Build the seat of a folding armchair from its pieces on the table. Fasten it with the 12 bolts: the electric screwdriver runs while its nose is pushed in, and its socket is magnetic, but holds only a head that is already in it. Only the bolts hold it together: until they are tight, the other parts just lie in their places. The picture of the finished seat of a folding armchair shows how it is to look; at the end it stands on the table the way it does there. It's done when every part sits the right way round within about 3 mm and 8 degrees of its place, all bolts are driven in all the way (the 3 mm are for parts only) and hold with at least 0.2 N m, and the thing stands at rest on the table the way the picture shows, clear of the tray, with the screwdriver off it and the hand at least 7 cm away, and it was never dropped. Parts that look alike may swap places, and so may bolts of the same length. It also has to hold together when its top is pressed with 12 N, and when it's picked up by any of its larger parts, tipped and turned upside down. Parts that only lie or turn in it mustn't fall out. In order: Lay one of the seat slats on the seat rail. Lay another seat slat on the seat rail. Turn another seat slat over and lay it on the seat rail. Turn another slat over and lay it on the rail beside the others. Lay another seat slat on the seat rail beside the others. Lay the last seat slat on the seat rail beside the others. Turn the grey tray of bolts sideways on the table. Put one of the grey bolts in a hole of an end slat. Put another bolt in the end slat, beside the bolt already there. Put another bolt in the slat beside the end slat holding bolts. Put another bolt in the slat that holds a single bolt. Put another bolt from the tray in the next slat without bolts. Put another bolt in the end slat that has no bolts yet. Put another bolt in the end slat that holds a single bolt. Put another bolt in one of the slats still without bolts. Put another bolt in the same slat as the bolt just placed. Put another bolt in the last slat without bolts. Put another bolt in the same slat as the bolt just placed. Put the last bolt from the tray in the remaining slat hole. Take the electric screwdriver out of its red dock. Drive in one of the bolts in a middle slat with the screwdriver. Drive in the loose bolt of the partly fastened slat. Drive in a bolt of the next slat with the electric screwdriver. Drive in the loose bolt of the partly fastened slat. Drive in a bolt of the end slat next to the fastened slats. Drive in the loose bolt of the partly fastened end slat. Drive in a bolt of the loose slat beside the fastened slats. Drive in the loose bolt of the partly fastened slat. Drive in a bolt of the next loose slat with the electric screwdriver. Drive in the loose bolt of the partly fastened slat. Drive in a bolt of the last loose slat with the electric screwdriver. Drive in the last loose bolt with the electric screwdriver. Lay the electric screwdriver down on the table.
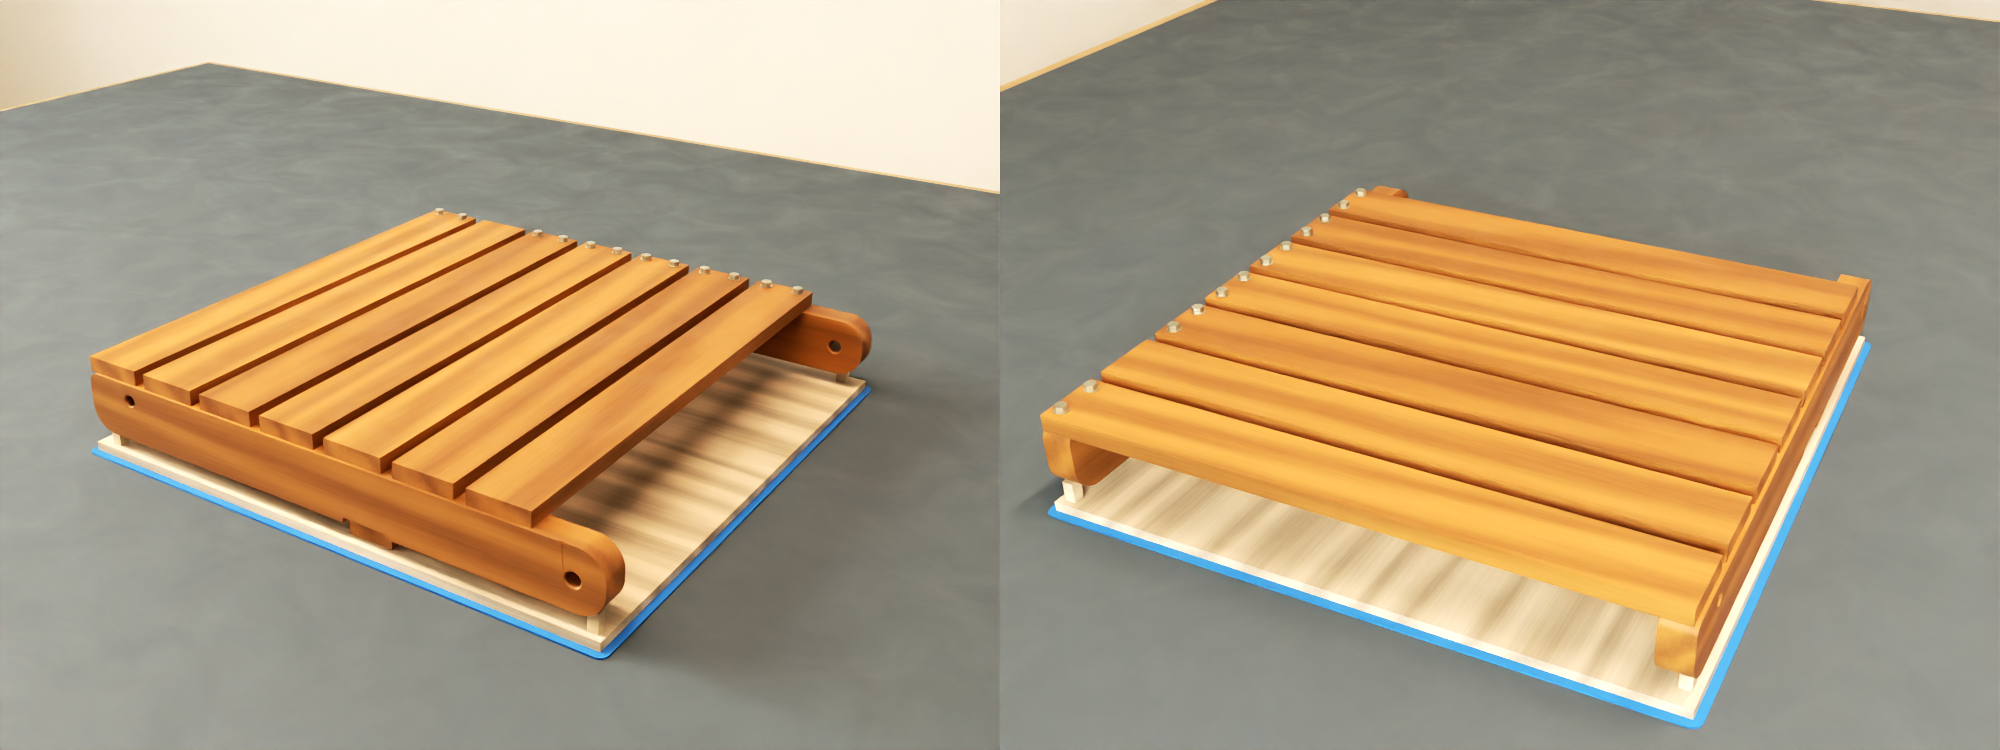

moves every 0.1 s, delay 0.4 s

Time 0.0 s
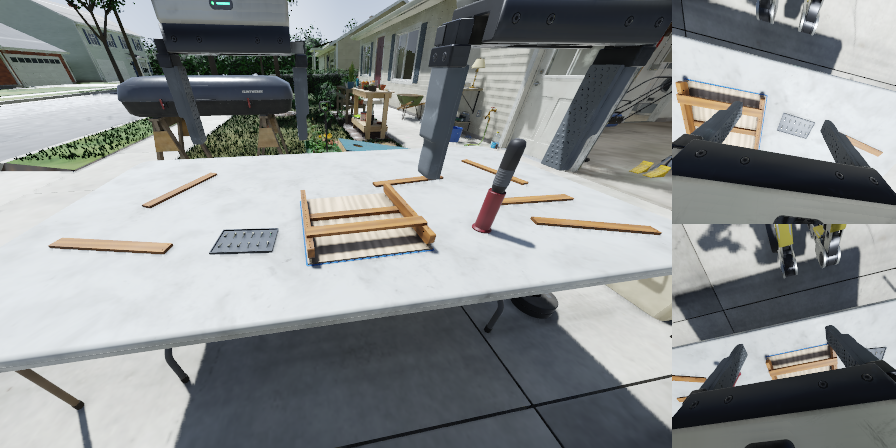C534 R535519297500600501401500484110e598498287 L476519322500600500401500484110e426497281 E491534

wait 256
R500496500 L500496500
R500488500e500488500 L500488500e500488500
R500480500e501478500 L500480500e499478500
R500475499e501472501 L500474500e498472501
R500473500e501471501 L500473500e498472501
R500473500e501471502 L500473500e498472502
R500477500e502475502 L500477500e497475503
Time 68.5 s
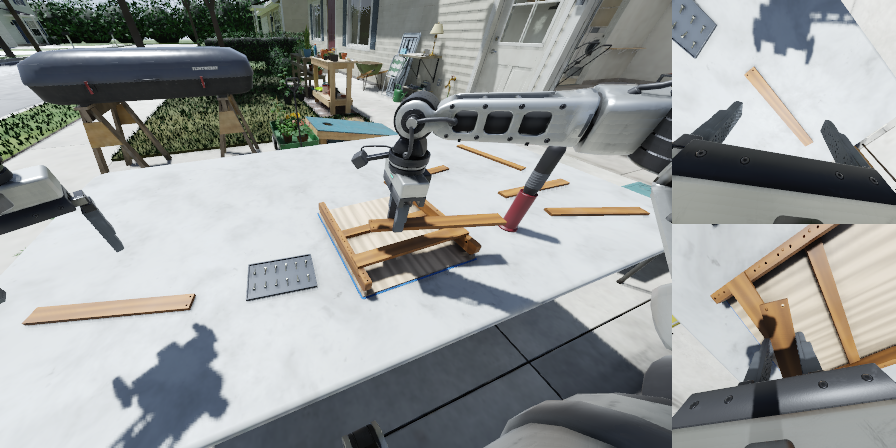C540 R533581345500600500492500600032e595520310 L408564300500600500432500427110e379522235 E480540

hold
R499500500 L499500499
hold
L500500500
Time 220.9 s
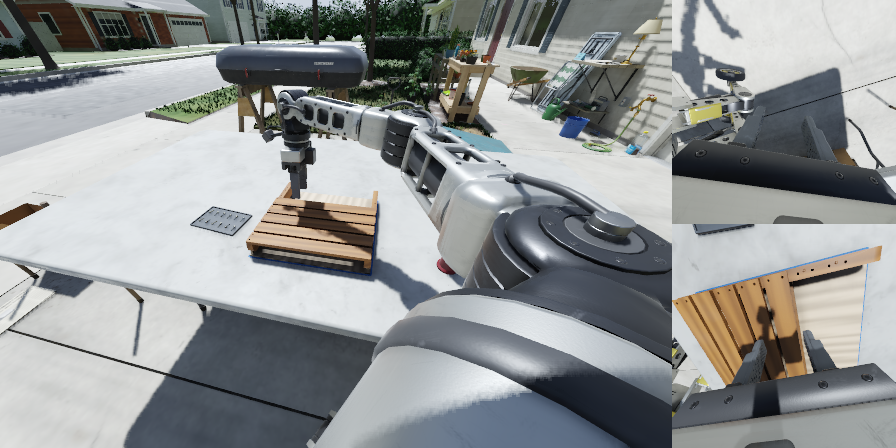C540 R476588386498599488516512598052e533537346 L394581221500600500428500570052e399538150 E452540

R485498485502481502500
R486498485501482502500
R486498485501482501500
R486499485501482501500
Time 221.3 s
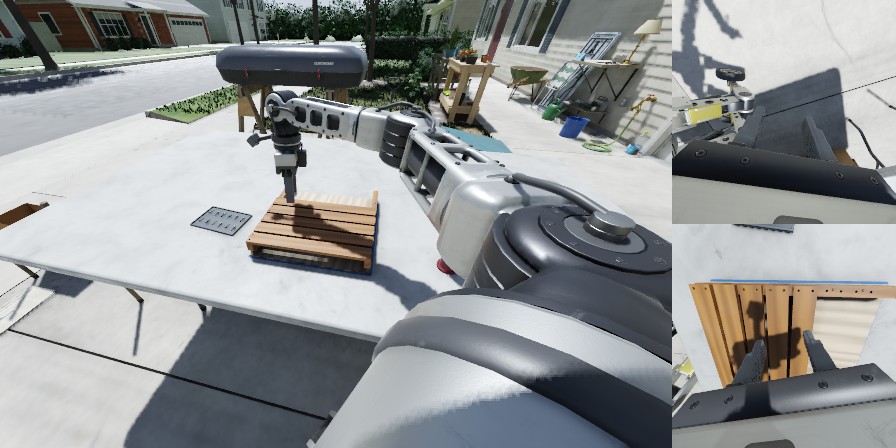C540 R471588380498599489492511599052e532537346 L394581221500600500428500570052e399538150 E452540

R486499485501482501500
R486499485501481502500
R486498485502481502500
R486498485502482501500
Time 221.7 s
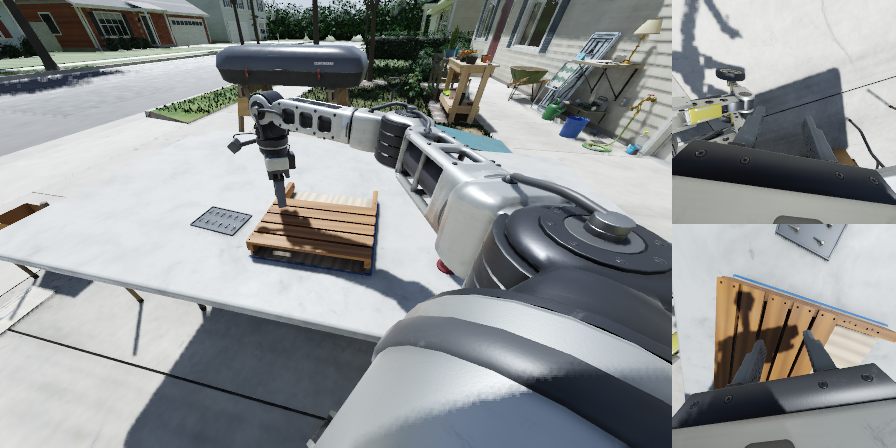C540 R465587374499600491465508593052e530537346 L394581221500600500428500570052e399538150 E452540

R486498485501482501500
R485498485501481501500
R485498485501481501500
R486498485501482501500
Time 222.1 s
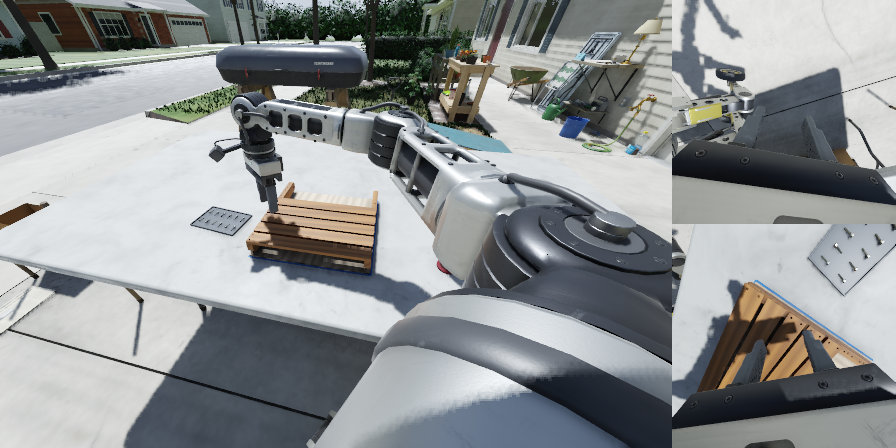C540 R459586367499600493440505580052e527537345 L394581221500600500428500570052e399538151 E452540

R486498485501482501500
R486498486501482501500
R486499486501481501500
R486499485501481501500
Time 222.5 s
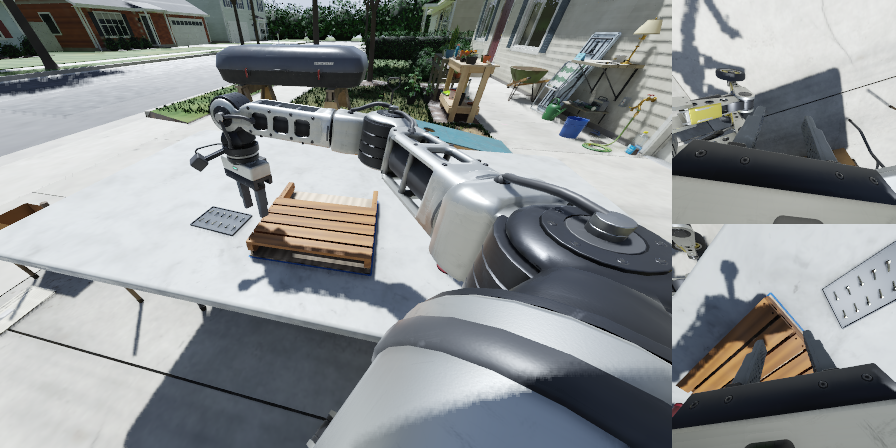C540 R452586361499600494420503560052e523536345 L394581221500600500428500570052e399538151 E452540

R485498484501482501500
R485498485502482500500
R486498485502481500500
R486498485501481500500
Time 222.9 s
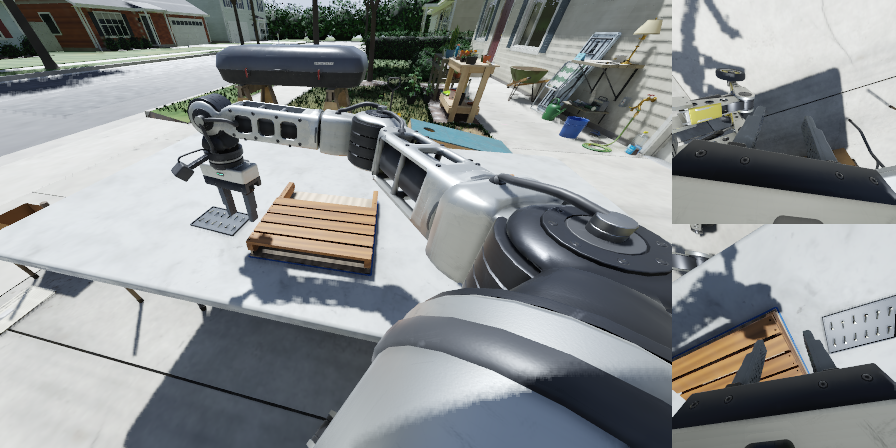C540 R446585355499600495407501536052e518536344 L394581221500600500428500570052e399538151 E452540

R486498485501482500500
R485499485501482500500
R485499485501482501500
R486499486501482501500
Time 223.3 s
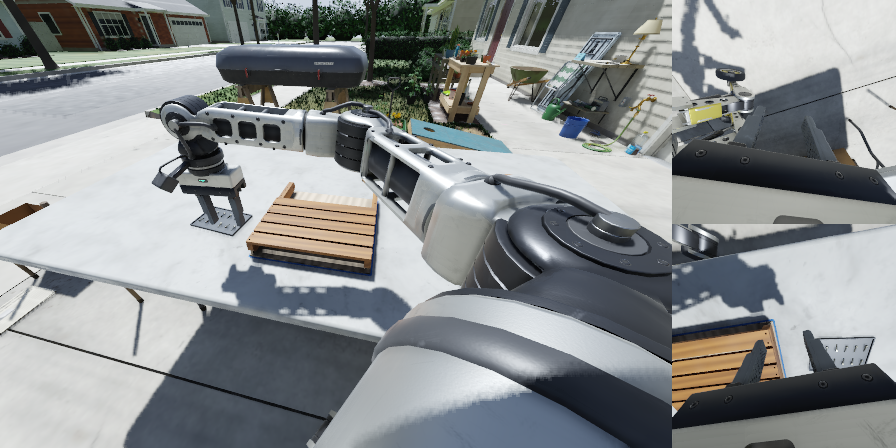C540 R440584348500600498400500509052e512536342 L394581221500600500428500570052e399538151 E452540

R489499488501485500500
R491499491501488500500
R494499495500493500500
hold
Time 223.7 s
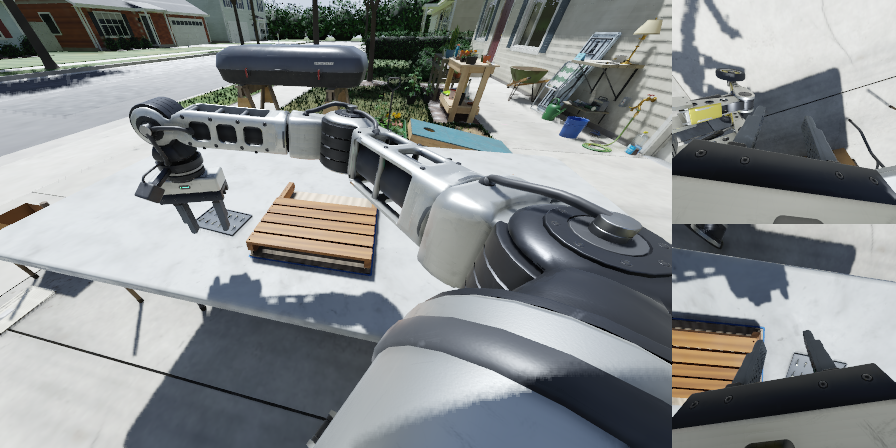C540 R434583342500600499402500482052e506535339 L394581221500600500428500570052e399538151 E452540

hold
hold
hold
B501500499
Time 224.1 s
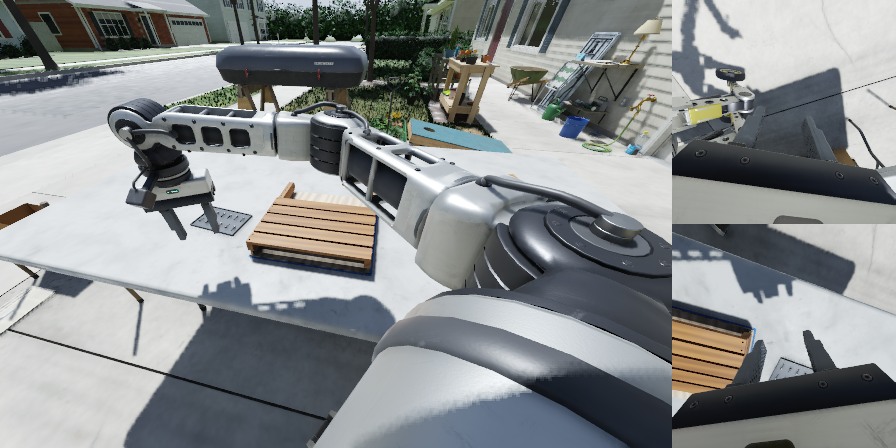C540 R431583338500600500405500468052e502535338 L394581221500600500428500570052e399538151 E452540

R503500501 L500500502500501500500 B504500492
R509500505500502500500 L500500508500502500500 B511500479
R516501511500504500500 L500500517500504500500 B519499465
R521501515500505500500 L500500523500506500500 B527499452
R523501515500505500500 L500500523500506500500 B532498441
R522500512500505500500 L501500521500505500500 B536498433
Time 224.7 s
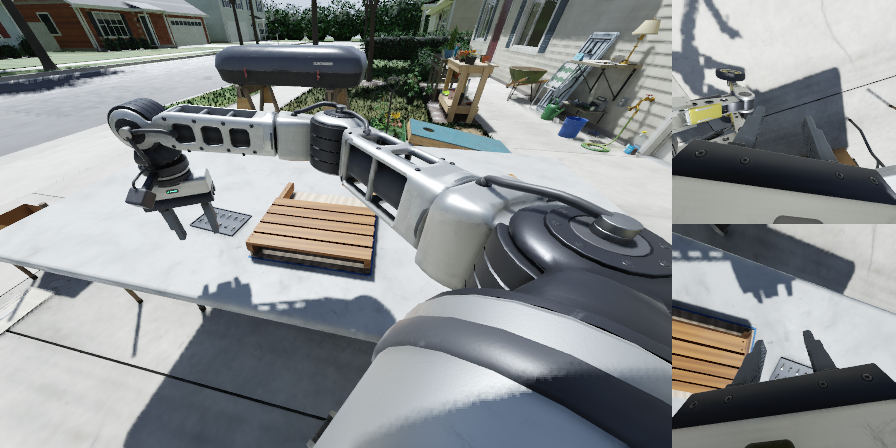C540 R431583339500600500405500468052e503535338 L394581222500600500429500570052e399538151 E452540

R519501510499505500500 L501500518500504500500 B539498428
R514501507499504500500 L501500513500503501500 B541497425
R509500504 L500501508500502501500 B540497425
R505500502 L501500504 B538497428
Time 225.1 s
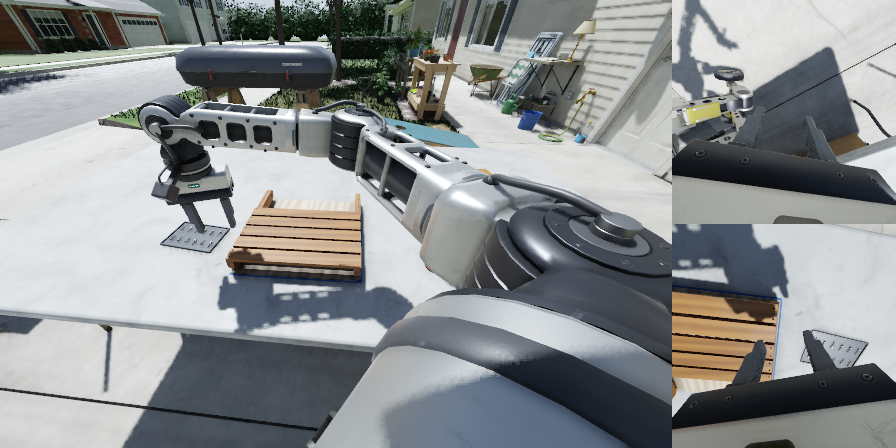C540 R439583344500600501403500474052e511535342 L394581230500600500434500575052e395540159 E452540

R499499500 L501500499500500500500 B535498433
R493500497500499499500 L500500494500499500500 B531498442
R488500493500497500500 L499500488500497500500 B526499453
R483499490501496500500 L499499483500496500500 B519499466
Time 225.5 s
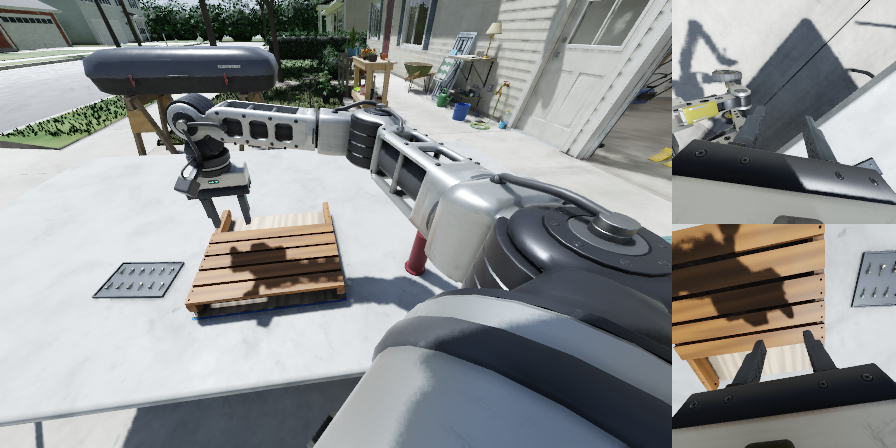C540 R446583347500600500402499480052e518535343 L394581235500600500438500578052e392541165 E452540

R479499488501495500500 L499500480501495500500 B511500479
R477499486500494500500 L500500478501494500500 B504500489
R482499488500495500500 L500499481500495500500 B503500485
R495500497500499500500 L500499495500499500500 B505500470
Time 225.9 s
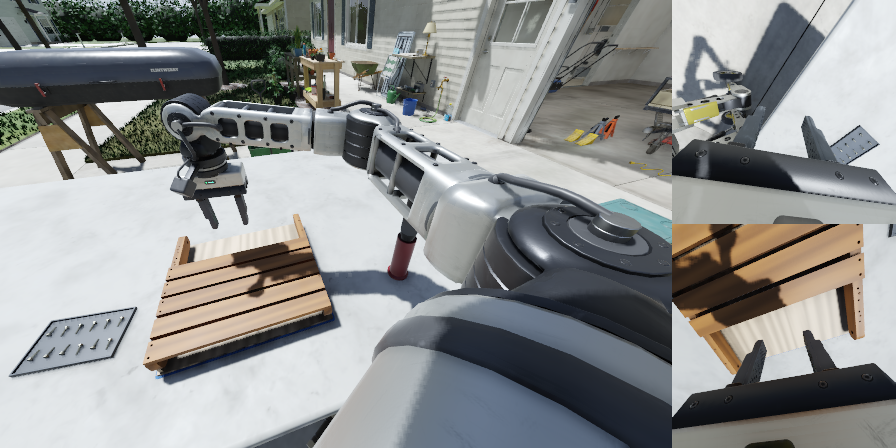C540 R443583346500600499403500478052e515535342 L394581233500600499436500577052e393541163 E452540

R512501509500503500500 L500500513500503500500 B509500452
R523501514500505500500 L501500522500505500500 B511499443
R521500512500505501500 L502500520499505500500 B511499444
R509500505 L501500509 B509500454
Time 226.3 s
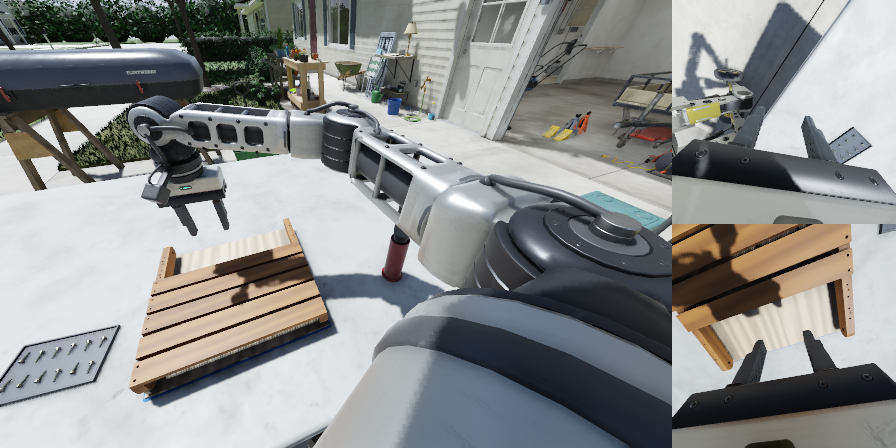C540 R434583341500600500405500470052e506535340 L394581225500600500431500572052e397539155 E452540

R493500496500499500500 L499500494500499500500 B506500471
R479500487500495499500 L498500479501495500500
R473499483500493499500 L499500473501493500500
R477499485500494500500 L500500477500494500500
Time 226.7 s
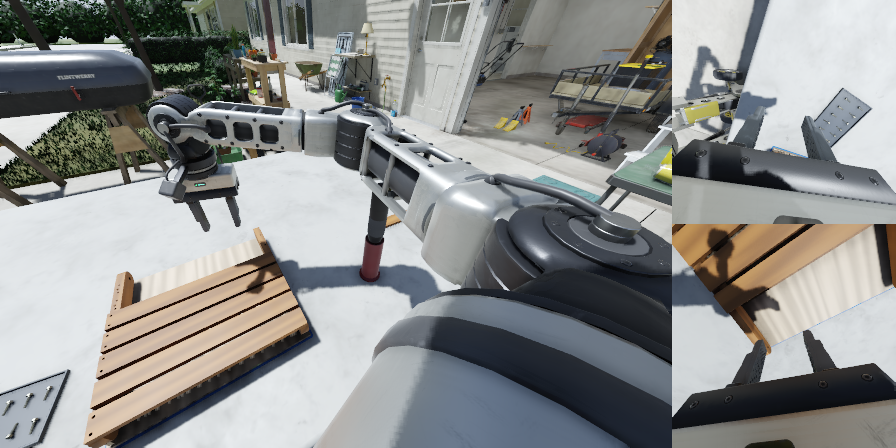C540 R441583345500600500403500476052e513535342 L394581231500600500435500576052e394541160 E452540

R486500491 L500500487500497500500
L500500495500499500500
R499500499
hold
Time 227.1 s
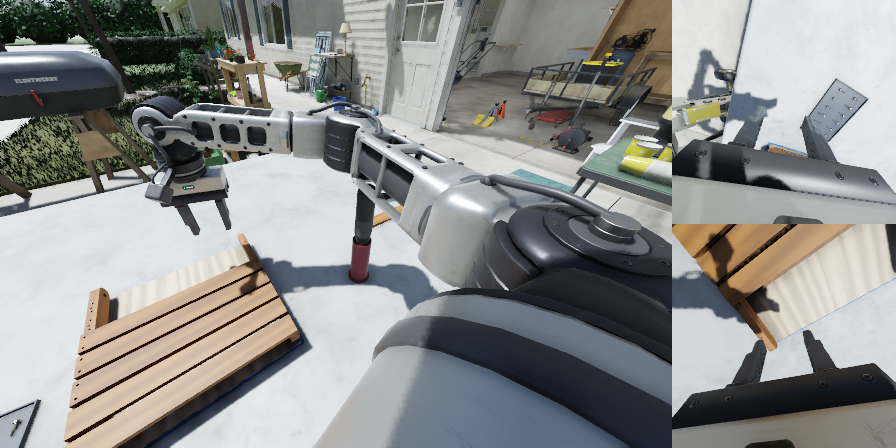C540 R434583341500600500404500471052e506535339 L394581225500600500431500572052e397539154 E452540

hold
R500500500
hold
hold
